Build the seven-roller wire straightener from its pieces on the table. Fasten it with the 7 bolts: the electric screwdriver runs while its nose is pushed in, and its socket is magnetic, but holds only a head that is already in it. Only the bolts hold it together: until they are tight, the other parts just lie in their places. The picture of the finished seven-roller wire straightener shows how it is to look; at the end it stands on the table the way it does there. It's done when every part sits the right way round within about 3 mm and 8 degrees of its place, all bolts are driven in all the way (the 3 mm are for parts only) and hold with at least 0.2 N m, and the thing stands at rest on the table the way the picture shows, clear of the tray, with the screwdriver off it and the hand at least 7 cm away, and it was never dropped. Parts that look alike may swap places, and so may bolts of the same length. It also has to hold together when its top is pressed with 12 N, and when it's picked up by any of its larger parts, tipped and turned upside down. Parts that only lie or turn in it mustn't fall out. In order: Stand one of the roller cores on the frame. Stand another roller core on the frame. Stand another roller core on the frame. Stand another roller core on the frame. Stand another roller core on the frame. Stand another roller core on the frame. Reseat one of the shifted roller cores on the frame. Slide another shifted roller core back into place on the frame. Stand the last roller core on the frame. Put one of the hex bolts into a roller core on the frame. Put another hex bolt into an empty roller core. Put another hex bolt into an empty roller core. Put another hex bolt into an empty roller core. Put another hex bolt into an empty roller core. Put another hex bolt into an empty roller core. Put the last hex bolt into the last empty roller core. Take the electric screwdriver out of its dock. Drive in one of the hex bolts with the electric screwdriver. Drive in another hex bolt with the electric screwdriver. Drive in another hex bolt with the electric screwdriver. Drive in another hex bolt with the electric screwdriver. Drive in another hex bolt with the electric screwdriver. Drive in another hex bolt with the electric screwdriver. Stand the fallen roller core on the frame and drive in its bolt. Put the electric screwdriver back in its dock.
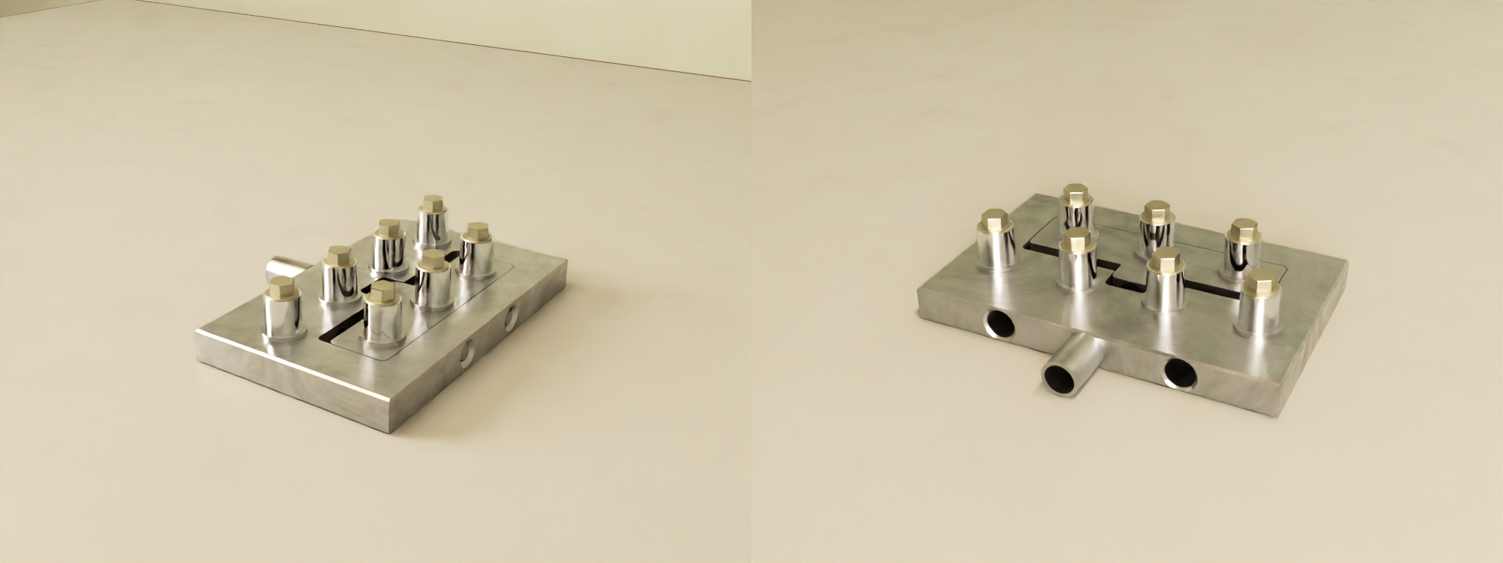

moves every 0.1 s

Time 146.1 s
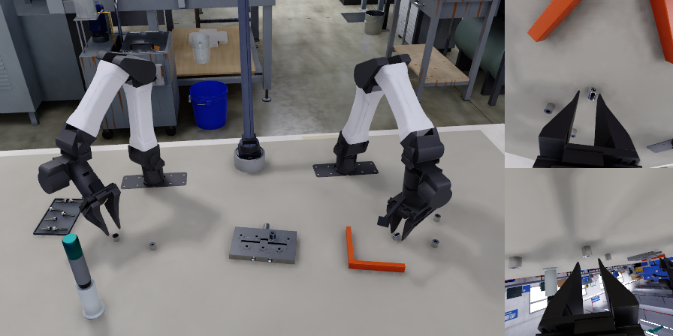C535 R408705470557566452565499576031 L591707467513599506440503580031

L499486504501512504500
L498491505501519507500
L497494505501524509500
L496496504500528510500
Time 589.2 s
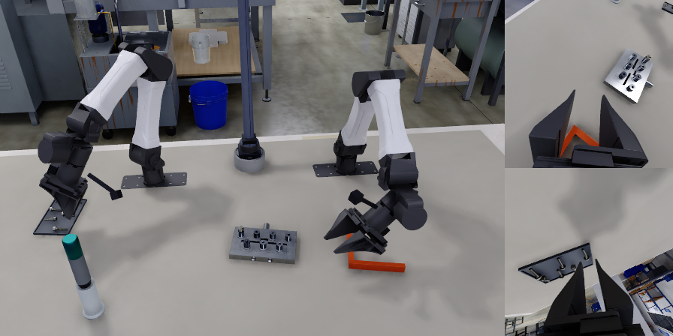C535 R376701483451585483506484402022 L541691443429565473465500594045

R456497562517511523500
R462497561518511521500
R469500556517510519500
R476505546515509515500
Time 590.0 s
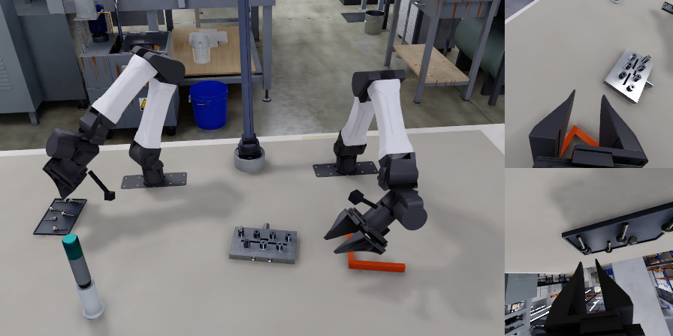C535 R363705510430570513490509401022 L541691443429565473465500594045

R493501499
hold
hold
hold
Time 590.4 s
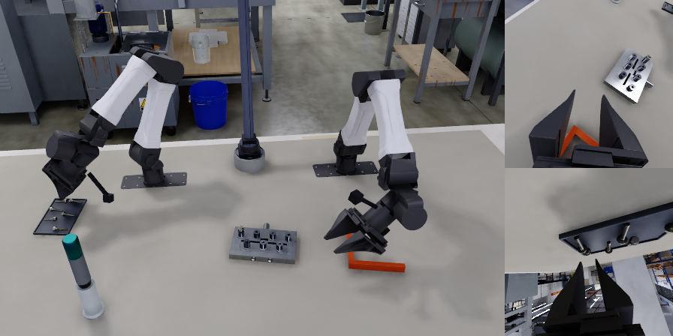C535 R362705510429569514489508401022 L541691443429565473465500594045

hold
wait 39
R498501501
R498503501
R497507501
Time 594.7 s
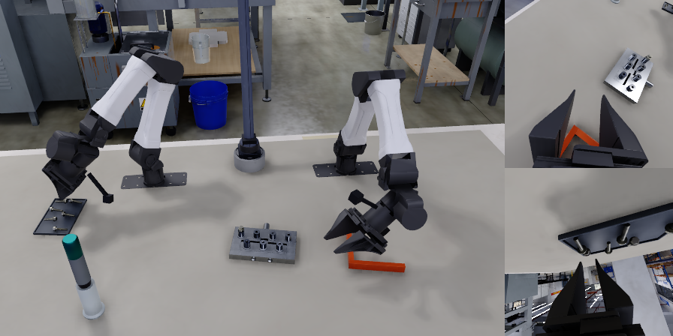C535 R362706510429569514489508401022 L541691443429565473465500594045

R497511502
R497511501
R497509500
R496505498
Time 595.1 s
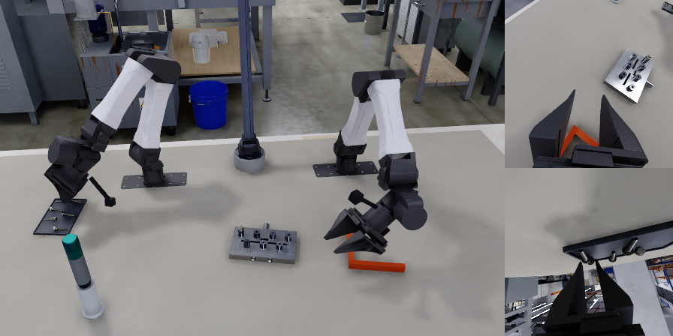C535 R362710510429569514489509401022 L541691443429565473465500594045

hold
hold
hold
hold
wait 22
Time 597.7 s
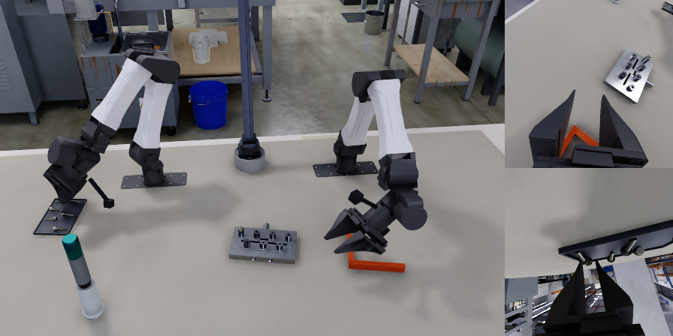C535 R361710510428568514489508401022 L541691443429565473465500594045

R499500501501500500495
hold
hold
R499499501501500500495
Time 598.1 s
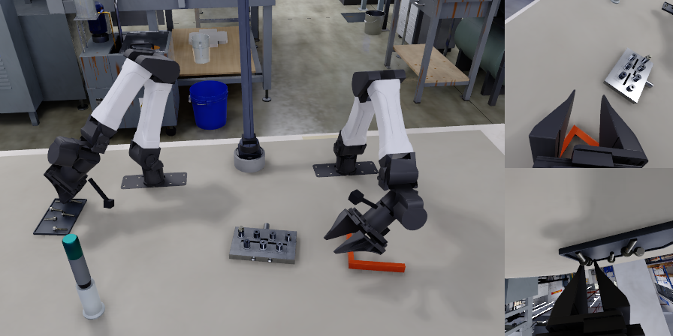C535 R361710510428568514489509401014 L541691443429565473465500594045

hold
R500499500500500500496
R500500500
R500500500500499500496
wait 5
R500500499500500500500
hold
hold
hold
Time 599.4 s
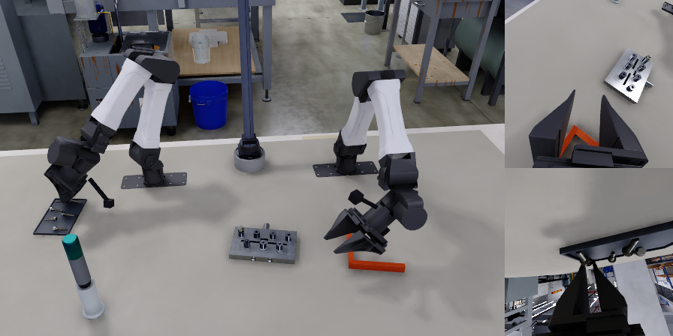C535 R361710510428568514489509401013 L541691443429565473465500594045

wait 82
R500499500
R500497500
R500493500
R500487500
R501484497499499499500
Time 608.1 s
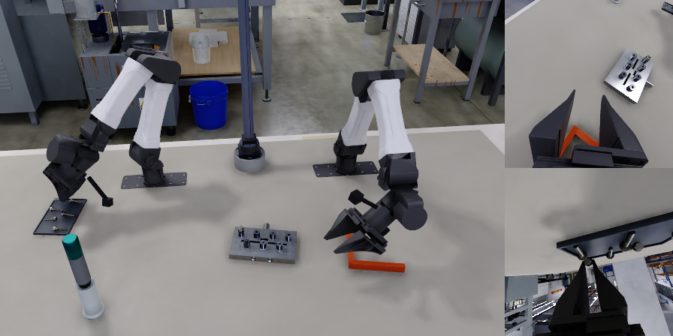C535 R361707509427568513489508401013 L541691443429565473465500594045

R503482492498498497500
R508485482496495494500
R513489468492492490500
R519494455488490486500
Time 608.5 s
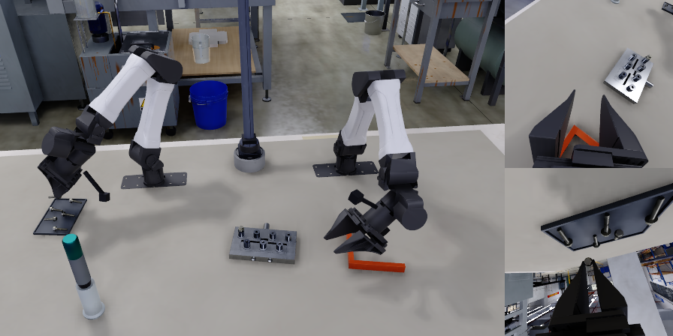C535 R361701503428569506494503400013 L541691443429565473465500594045

R526498445486489482500
R533499440485488479500
R540499437485488477500
R546499438486489476500
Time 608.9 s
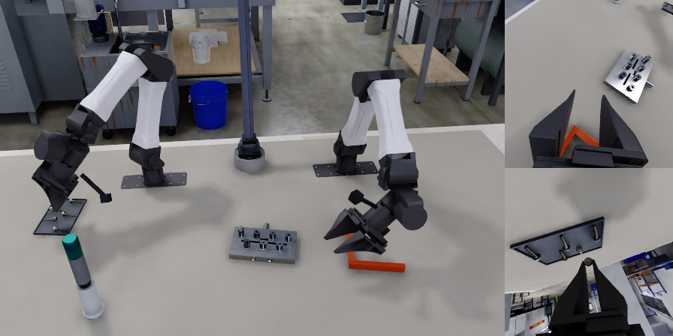C535 R367700485440579487507489401013 L541691443429565473465500594045

R552498440487490474500
R558498444489491473500
R562498447491492473500
R567498452494493472500
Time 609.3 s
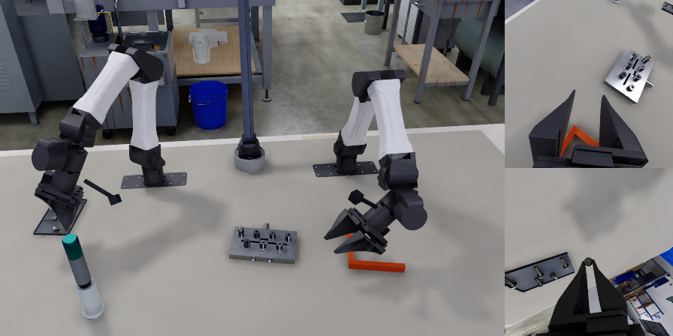C535 R382698467461588472515476404013 L541691443429565473465500594045

R570498457496494472500
R572497462498495473500
R575496467500495473500
R576495473502496474500
